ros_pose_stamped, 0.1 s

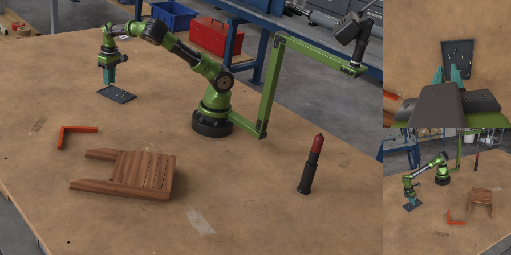R 232 -409 832, -1 1 -100, -93 -37 0, 20. Camera 1159 1131 1696, -59 -63 -51, -77 62 11
pose: {position: {x: 0.2323, y: -0.4086, z: 0.8321}, orientation: {x: -0.828, y: 0.560, z: 0.007, w: 0.003}}
gripper: {position: 0.0199}

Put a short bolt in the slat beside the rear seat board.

pose: {position: {x: 0.2172, y: -0.4135, z: 0.8469}, orientation: {x: -0.840, y: 0.537, z: 0.066, w: 0.038}}
gripper: {position: 0.0599}
